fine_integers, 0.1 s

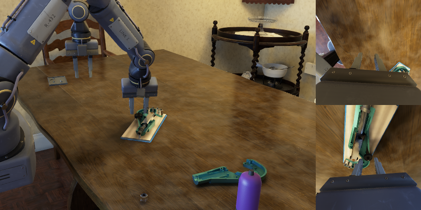R 533 -47 47, 13 32 -94, -92 39 0, 33. L 430 171 131, -1 0 -100, 94 -34 -1, 36. Base. Camera -16 -1023 511, 50 78 -37, 84 -54 1
53270,-4686,4712,-15701,23619,2804,3341,43048,17135,13055,-25672,-18100,134,3633,0,0,0

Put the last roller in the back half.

52746,-5639,7857,-17269,22958,2524,4041,43083,17086,15886,-25675,-18099,129,3633,-1,2,0
